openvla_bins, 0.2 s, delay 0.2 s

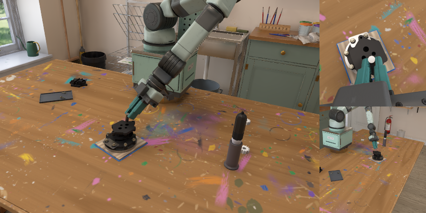R -101 26 875, -64 76 14, -55 -58 61, 11. Camera 545, 3 -88 -47

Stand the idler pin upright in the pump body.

128 129 128 128 128 128 0
